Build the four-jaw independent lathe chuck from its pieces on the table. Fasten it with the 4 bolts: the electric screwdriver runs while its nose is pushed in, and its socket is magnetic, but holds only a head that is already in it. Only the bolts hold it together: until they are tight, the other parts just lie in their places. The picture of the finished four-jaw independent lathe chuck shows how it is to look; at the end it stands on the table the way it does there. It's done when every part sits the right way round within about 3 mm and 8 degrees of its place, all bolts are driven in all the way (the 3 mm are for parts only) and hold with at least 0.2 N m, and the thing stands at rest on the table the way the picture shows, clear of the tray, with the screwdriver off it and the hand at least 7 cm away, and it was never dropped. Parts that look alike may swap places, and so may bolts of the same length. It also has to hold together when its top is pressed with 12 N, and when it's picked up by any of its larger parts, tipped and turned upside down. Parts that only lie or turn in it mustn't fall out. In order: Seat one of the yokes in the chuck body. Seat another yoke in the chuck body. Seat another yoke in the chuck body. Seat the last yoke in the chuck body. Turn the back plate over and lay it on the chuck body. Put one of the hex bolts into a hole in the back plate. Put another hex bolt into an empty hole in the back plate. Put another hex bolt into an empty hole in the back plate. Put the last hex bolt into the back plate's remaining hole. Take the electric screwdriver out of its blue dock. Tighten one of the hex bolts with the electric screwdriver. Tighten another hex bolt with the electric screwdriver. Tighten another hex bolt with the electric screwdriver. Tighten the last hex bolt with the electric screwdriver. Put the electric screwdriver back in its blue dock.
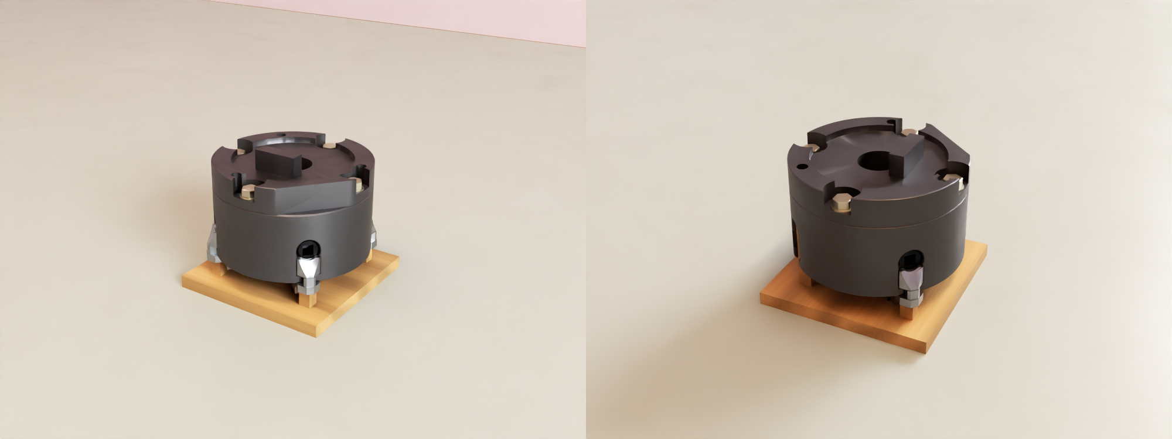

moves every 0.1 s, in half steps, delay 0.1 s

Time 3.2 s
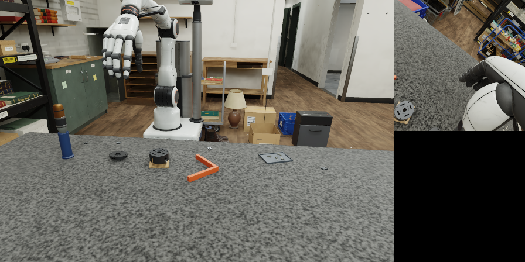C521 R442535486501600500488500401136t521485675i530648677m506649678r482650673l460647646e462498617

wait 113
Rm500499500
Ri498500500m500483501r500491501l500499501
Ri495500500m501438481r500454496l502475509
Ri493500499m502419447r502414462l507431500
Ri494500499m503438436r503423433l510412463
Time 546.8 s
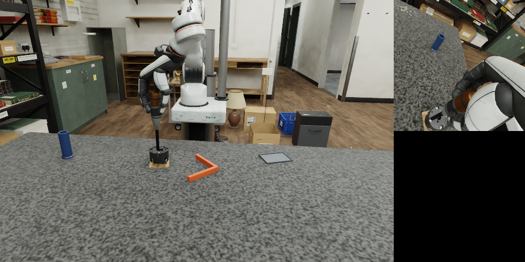C521 R464564468501600501420500560028t522544675i533593678m508594677r486561579l469559572e495483554

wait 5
R499498503
R498504501
R498508501499500498500
R498508501
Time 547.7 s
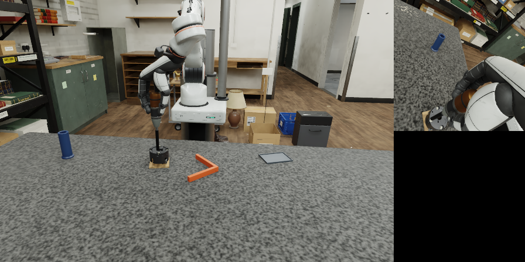C521 R464566468501600500420501560028t522544675i533593678m508594677r486561579l469559572e495483553

R499506503
R500506504
R499508503
R499508503
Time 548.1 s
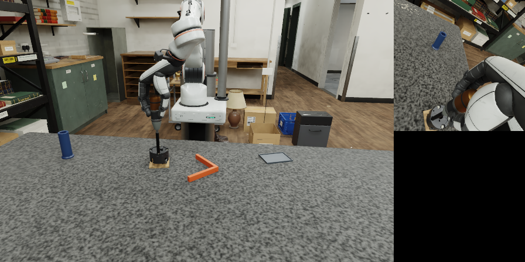C521 R464568468502600500420501560028t522544675i533593678m508594677r486561579l469559572e495484553

R499512503
hold
R501506502502500499500
R501506502
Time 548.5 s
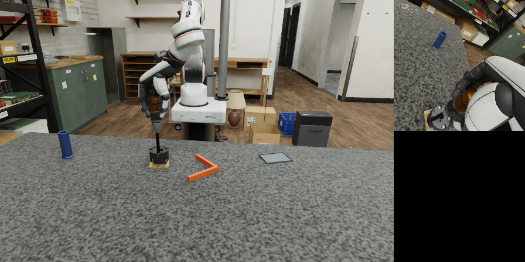C521 R464569468502600500420501559028t522545675i533593678m508594677r486561579l469559572e495484553

hold
R500506504
R500506504i498491498
R500508504
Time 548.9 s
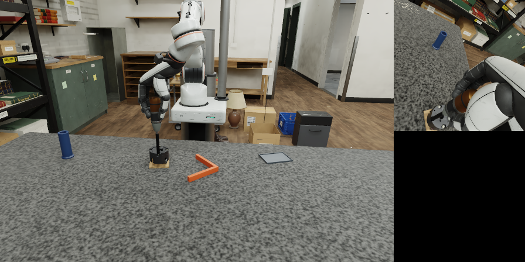C521 R464569468502600501420501559028t522544675i533593678m508594677r486561579l469559572e495484553

hold
R501506502
R501506502
R502508504
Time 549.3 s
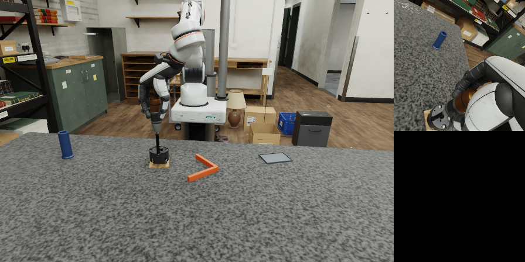C521 R464570468501600501420501559028t522545675i533593678m508594677r486561579l469559572e495484552

R500508504
hold
hold
R502508504
